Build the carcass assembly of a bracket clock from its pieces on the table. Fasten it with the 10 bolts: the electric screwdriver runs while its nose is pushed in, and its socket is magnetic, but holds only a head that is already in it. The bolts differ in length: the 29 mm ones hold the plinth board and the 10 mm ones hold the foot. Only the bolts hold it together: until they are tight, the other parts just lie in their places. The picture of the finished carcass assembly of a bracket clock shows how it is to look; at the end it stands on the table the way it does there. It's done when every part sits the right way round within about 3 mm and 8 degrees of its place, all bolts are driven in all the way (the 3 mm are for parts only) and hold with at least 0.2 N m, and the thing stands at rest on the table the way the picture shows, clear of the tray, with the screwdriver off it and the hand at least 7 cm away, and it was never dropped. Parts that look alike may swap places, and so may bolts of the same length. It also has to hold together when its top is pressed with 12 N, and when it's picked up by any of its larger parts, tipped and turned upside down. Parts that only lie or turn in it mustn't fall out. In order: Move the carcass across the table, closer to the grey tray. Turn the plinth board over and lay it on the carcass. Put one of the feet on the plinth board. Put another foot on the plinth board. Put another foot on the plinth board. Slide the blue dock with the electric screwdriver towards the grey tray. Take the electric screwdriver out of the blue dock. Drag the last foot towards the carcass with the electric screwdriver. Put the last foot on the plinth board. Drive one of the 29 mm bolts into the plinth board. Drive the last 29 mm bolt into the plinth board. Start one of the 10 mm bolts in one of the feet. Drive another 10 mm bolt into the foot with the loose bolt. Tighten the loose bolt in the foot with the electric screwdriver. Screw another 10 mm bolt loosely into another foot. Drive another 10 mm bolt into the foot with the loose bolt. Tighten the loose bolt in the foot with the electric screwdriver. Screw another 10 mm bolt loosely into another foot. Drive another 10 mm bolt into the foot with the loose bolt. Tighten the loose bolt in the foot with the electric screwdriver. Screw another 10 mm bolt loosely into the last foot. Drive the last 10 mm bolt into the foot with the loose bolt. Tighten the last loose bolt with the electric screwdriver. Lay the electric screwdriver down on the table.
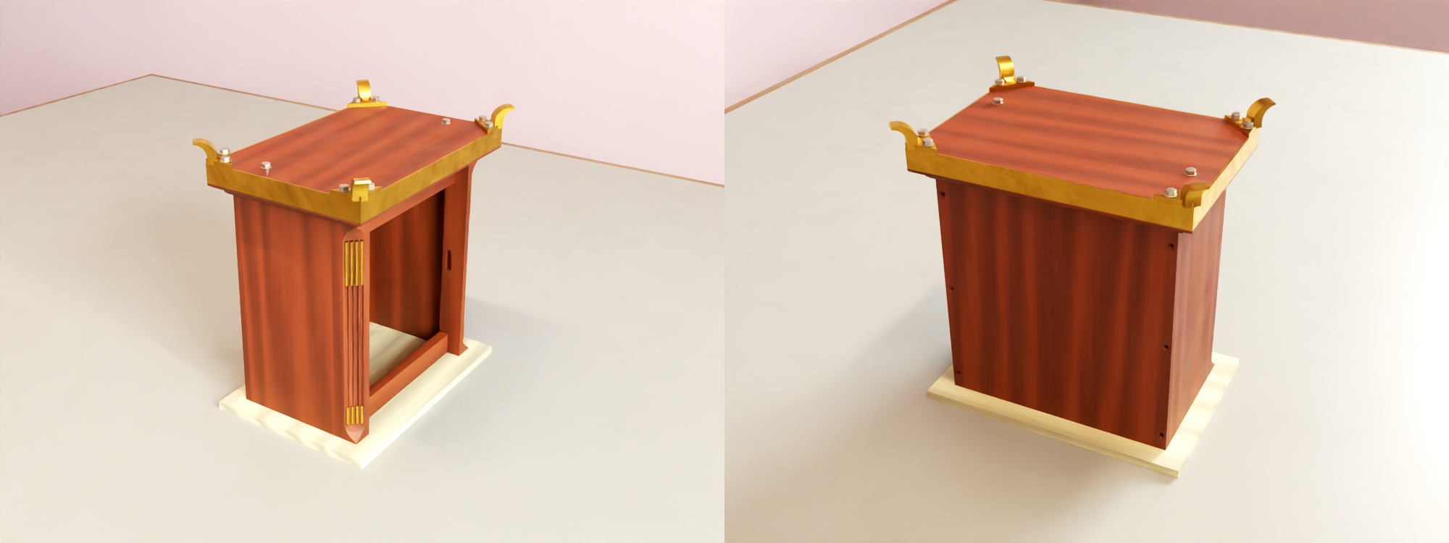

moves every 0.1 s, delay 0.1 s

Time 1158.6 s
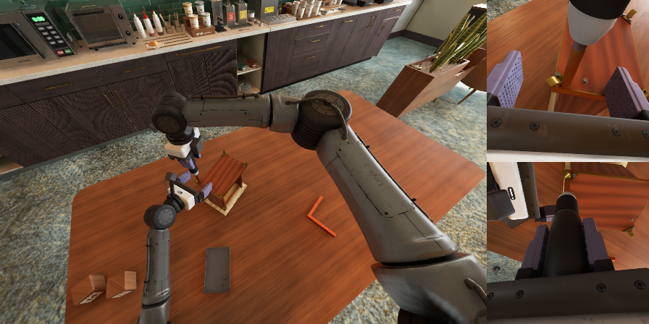C554 R458604328499600500529500596034e539558322 L456637330548526584587500450094e439653214 E473554

hold
R500504500
hold
R500504499
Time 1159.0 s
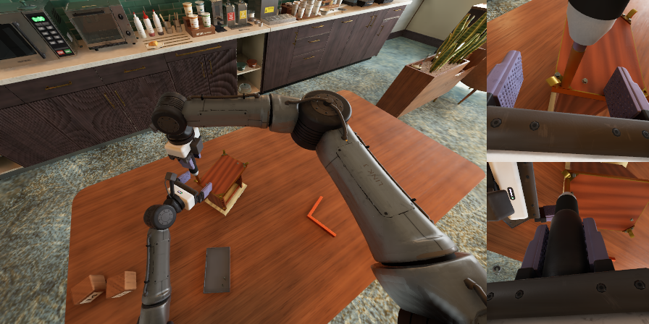C554 R458604328499600500529501596034e539558322 L456637330548526584587500450094e439653214 E473554

R500504499
hold
R500504500
hold
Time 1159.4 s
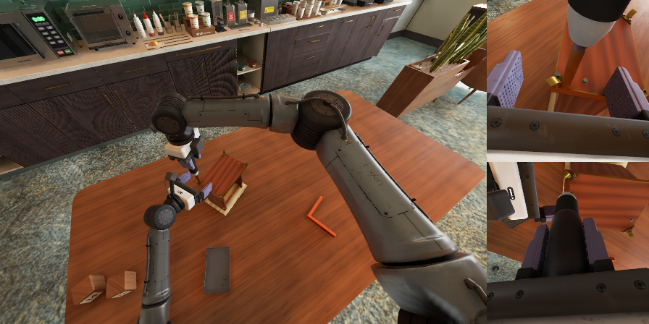C554 R457604328499600500528500596034e539558321 L456637330548526584587500450094e439653214 E473554

hold
hold
hold
hold
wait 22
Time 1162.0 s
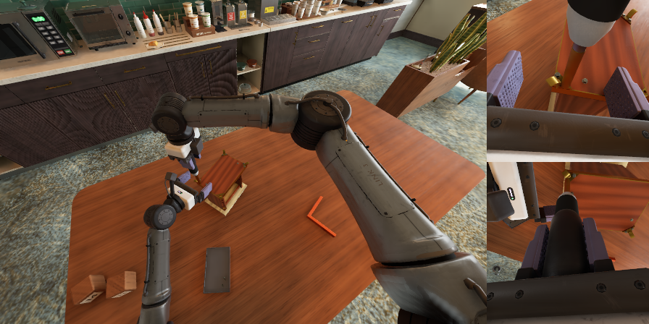C554 R458605328499600500529501596034e539558322 L456637330548526584587500450094e439653214 E473554

hold
hold
hold
hold
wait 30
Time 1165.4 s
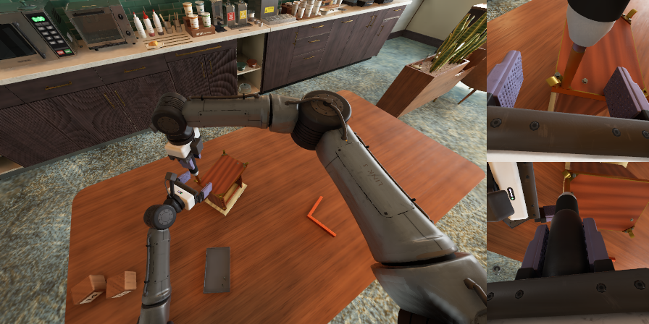C554 R458605328499600500529501596034e539558322 L456637330548526584587500450094e439653214 E473554

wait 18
R500501500
R500497500
R500494499
R500492499 L500501500
